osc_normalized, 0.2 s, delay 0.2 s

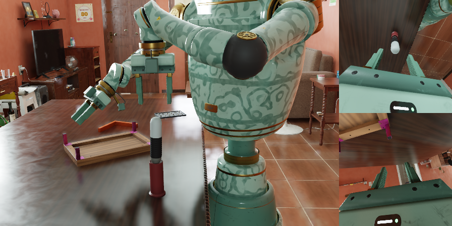R 480 -307 169, 77 -8 -64, 11 99 1, 50. L 390 39 280, 0 0 -100, -76 65 1, 66. Base. Camera 893 802 483, -57 -78 -26, -81 59 -3

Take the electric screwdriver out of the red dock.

[0.000, 0.000, 0.000, 0.000, 0.000, 0.000, 0.09, 0.001, 0.006, -0.040, -0.014, -0.002, 0.000, -0.25, 0.000, 0.000, 0.000]
